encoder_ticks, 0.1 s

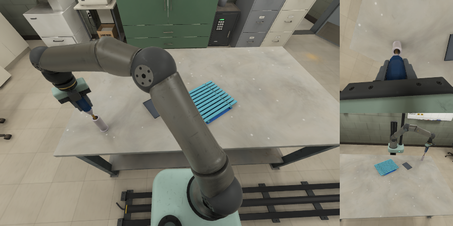R joints -35 42 38 69 -25 76 37, 374 517 210, -1 1 -100, 57 -82 -1, 33. Torso joints 431. Base. Camera 5 149 671, 57 -1 -82, -2 -100 0
1644,2527,2485,2838,1766,2918,2469,33,431,0,0,2048

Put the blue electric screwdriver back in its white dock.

1647,2536,2477,2870,1761,2878,2475,24,431,0,0,2048
